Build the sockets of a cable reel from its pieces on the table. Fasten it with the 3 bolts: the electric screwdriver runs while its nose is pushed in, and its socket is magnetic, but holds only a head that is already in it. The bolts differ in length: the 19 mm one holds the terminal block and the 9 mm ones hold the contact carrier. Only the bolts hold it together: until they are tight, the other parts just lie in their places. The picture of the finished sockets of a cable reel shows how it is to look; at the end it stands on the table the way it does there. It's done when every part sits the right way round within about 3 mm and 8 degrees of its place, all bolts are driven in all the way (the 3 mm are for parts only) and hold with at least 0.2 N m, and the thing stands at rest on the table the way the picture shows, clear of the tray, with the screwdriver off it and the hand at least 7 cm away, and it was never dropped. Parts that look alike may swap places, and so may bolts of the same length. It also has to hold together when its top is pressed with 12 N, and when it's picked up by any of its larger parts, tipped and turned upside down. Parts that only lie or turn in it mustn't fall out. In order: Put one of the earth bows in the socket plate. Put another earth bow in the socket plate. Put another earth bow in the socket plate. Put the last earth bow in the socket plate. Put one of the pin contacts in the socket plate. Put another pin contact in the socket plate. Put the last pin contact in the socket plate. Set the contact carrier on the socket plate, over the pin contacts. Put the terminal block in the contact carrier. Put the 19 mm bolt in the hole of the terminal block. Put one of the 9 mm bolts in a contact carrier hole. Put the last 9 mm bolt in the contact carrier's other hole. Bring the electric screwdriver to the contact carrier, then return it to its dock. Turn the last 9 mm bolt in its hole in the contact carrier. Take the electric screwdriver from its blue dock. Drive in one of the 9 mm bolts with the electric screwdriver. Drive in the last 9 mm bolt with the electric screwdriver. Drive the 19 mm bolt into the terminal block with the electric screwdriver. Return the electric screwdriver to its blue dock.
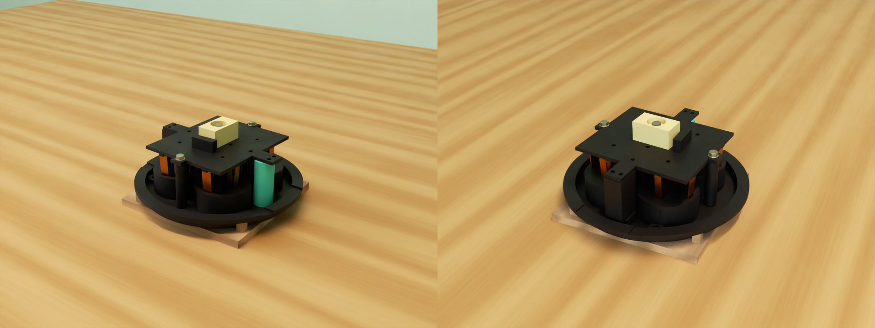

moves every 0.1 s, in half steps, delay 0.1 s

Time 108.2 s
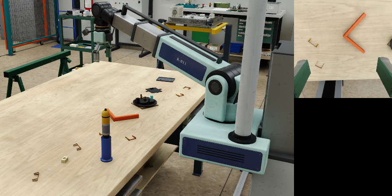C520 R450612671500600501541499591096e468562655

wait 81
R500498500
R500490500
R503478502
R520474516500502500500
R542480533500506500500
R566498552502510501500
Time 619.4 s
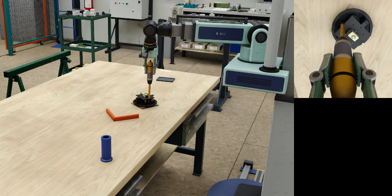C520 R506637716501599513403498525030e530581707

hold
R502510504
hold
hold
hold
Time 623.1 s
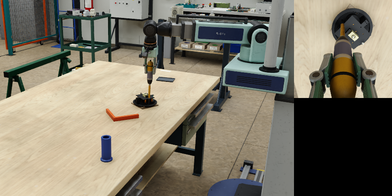C520 R506637716501599513403498525030e530581707

R502508504
hold
R502508504
R500508503
hold
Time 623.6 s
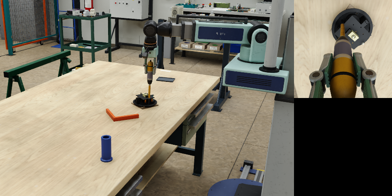C520 R506637716501599513403498525030e530581707

R500508503
hold
hold
hold
hold
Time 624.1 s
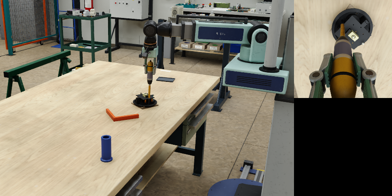C520 R506637716501599513403498525030e530581707

hold
hold
hold
hold
R500510503
hold
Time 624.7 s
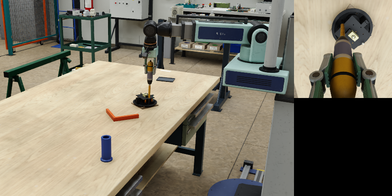C520 R506637716501599513403498525030e530581707

hold
hold
hold
R502508504
hold
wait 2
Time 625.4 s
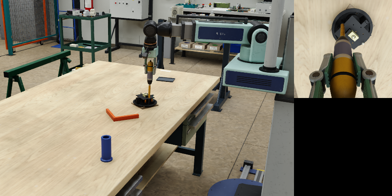C520 R506637716501599513403498525030e530581707

hold
hold
hold
hold
hold
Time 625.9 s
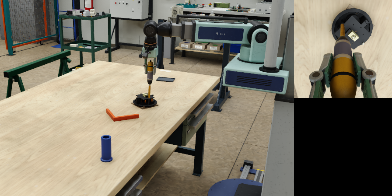C520 R506637716501599513403498525030e530581707

R500508503
R500506503
R500504503
hold
R500502503
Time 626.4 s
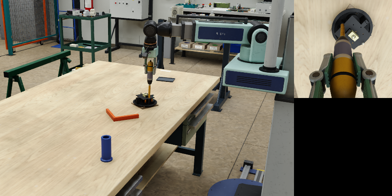C520 R506637716501599513403498525030e530581707

hold
hold
hold
R502504504
R502502504
hold
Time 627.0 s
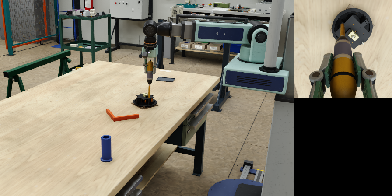C520 R506637716501599513403498525030e530581707

hold
hold
hold
R500502503
hold
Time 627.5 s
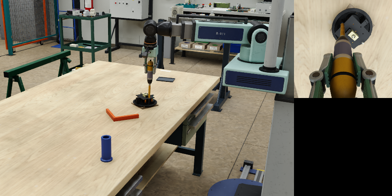C520 R506636716501599513403498525030e530581707

hold
hold
R502504504
hold
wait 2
R500506503
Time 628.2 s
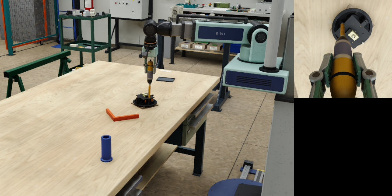C520 R506636716501599513403498525030e530580707

R500508503
hold
R500508503
hold
R502508504
R502508504
hold
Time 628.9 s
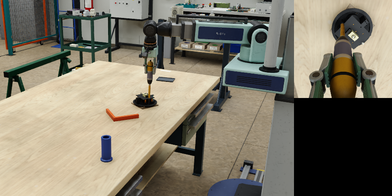C520 R506637716501599513403498525030e530581707

R500508503
R500508503
hold
R500508503
hold
R502510504
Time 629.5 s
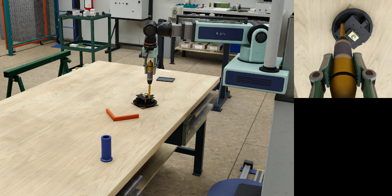C520 R506637716501599513403498525030e530581707

hold
hold
hold
hold
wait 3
R500508503
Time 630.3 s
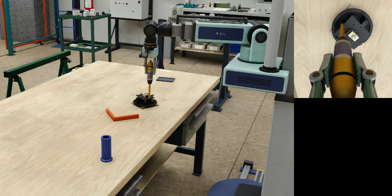C520 R506637716501599513403498525030e530581707

hold
R500510503
hold
hold
R500508503
hold
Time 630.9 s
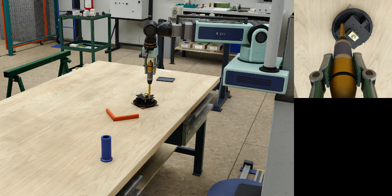C520 R506637716501599513403498525030e530581707

hold
hold
hold
hold
hold
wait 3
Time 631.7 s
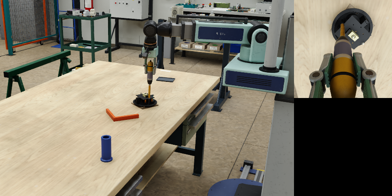C520 R506637716501599514403498525030e530581707

R502506504
R502504504
R500502503
hold
R500504503
hold
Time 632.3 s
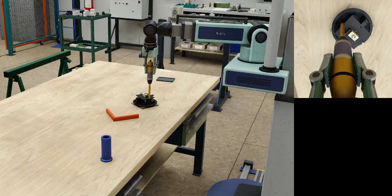C520 R506637716501599514403498525030e530581707

R502502504
hold
hold
hold
R500504503
R500502503
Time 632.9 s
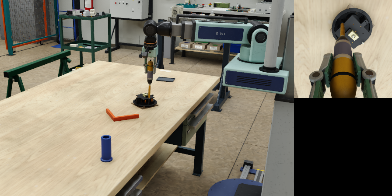C520 R506636716501599513403498525030e530581707

hold
hold
hold
hold
hold
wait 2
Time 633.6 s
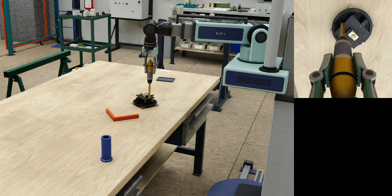C520 R506636716502599513403498525030e530580707

hold
hold
R500508503
hold
R500508503
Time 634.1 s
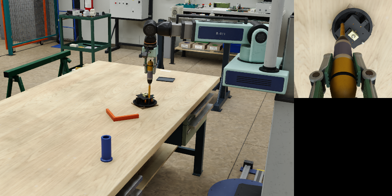C520 R506637716502599513403498525030e530581707

hold
R502508504
hold
R502508504
R500508503
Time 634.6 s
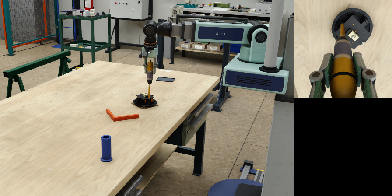C520 R506637716501599513403498525030e530581707

hold
R500508503
hold
R500510503
hold
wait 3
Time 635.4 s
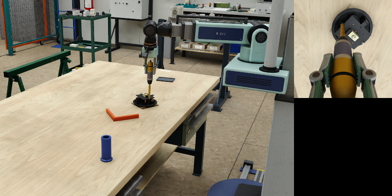C520 R506637716501599513403498525030e530581707

hold
hold
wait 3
R500508503
hold
hold
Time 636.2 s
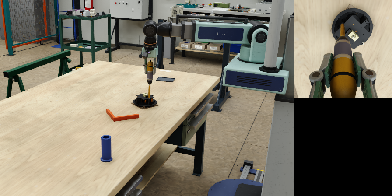C520 R506637716501599514403498525030e530581707

hold
R502510504
hold
hold
hold
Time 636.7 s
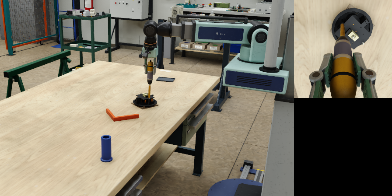C520 R506637716501599513403498525030e530581707

hold
hold
hold
hold
hold
hold
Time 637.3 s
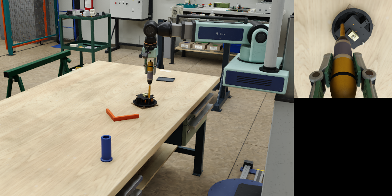C520 R506637716501599513403498525030e530581707

hold
hold
hold
hold
hold
hold
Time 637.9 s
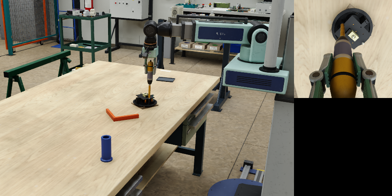C520 R506637716501599513403498525030e530581707

hold
hold
hold
hold
hold
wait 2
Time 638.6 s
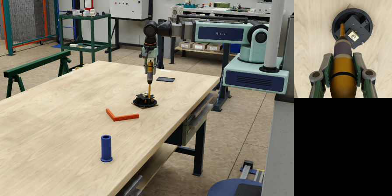C520 R506637716501599513403498525030e530581707

hold
hold
hold
hold
hold
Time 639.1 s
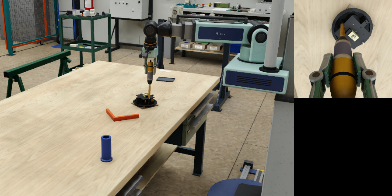C520 R506637716501599513403498525030e530581707

hold
hold
hold
hold
hold
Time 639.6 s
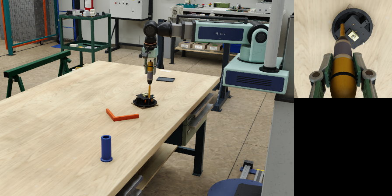C520 R506637716501599513403498525030e530581707

hold
hold
hold
hold
hold
R500508503
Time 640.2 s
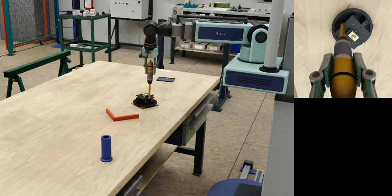C520 R506637716501599513403498525030e530581707

R500504503
R500496503
R500488503
R500488503
hold
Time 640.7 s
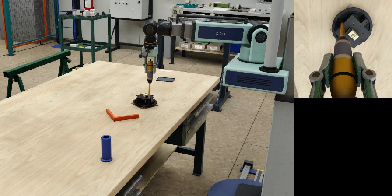C520 R506636717502599515403498525030e530580707

hold
hold
hold
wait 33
R498492499
R497474495
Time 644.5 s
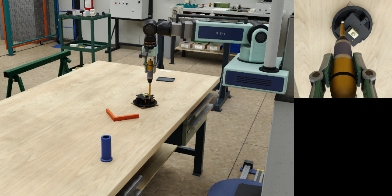C520 R506635716502599515403498524030e530580706

R496454489
R496442486498500499500
R499450489
R498470493
R500488497
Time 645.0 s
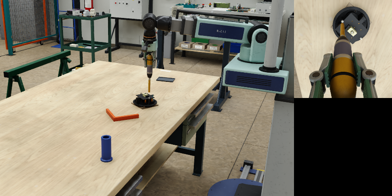C520 R506626714503599515403499524030e528572705

hold
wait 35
R500500500
R498510499
R497530498
R494550495
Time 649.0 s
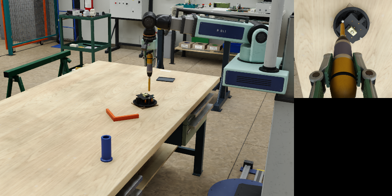C520 R505628714503599515403499524030e528574705

R494560495498500499500
R494548495
R497528498
hold
hold
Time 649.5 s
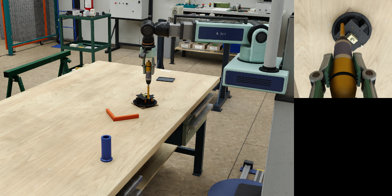C520 R504637713503599514403500524030e527581705

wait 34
R503500502503500500500
R505500504
R505498504
hold
hold
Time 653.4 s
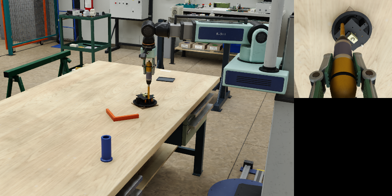C520 R505637714503599515403499524030e528581705

hold
R500500500501500498500
hold
hold
hold
hold
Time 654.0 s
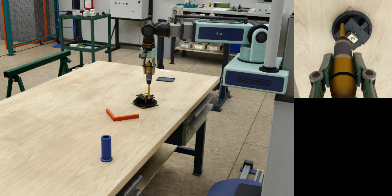C520 R505637714503599515403500524030e527581705

hold
hold
hold
hold
hold
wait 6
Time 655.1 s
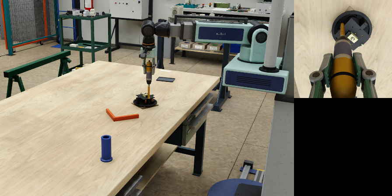C520 R505637714503599515403500524030e527581705

hold
hold
hold
hold
hold
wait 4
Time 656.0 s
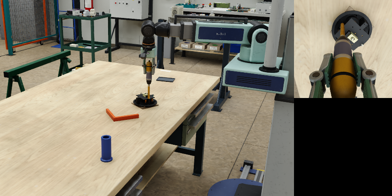C520 R505637714503599515403500524030e527581705

hold
hold
hold
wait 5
R500494497
R498490496
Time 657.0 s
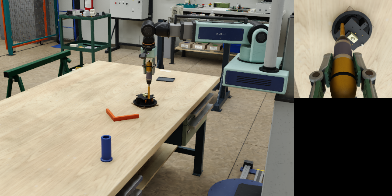C520 R505637714504599515403500524030e527581704

R498478496
R497470495
R493458477
R487450452
R478456421
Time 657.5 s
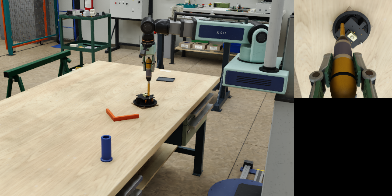C520 R504630710504599515403500524030e526575701

R471468398
R465480383
R464488377
R464492377
R464492377
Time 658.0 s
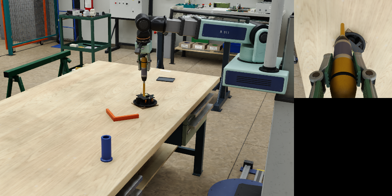C520 R497625687504599516403500524030e519572682

R463492376499500502500
R463492376
R464492377
R464494377
R466494379
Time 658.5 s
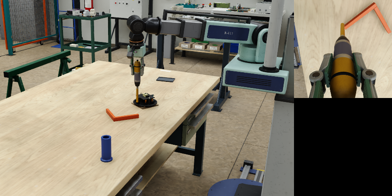C520 R489624660503599516403499524030e510570659

R466492379
R464492377
R464492377
R463492376
R464492377
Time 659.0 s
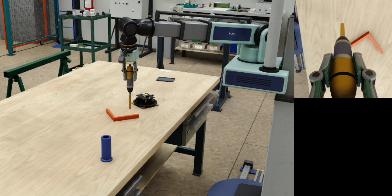C520 R481623634503599516403499524030e501569636

R464492377
R464492377
R465492376
R464492375
R464492377
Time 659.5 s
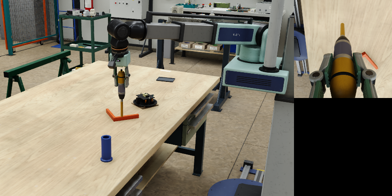C520 R473621608503599516403499524030e492567612

R463492376
R464492377499500502500
R464492377
R466494384
R469496397
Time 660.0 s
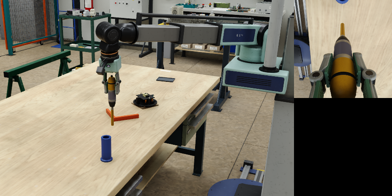C520 R466620582503599515403499524030e484566588

R478502421
R486508450
R494508475
hold
hold
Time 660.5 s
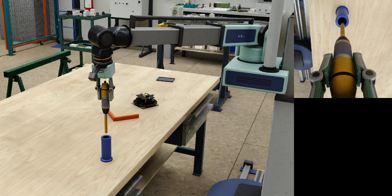C520 R462621571503599515403499524030e480567577

hold
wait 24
R500506500
R500518500
R500540500
R500560500
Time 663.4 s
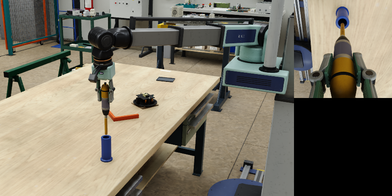C520 R462624571503599515403499524030e480570577

R500574500
R500578500
R500572500
R502564501
R500552500
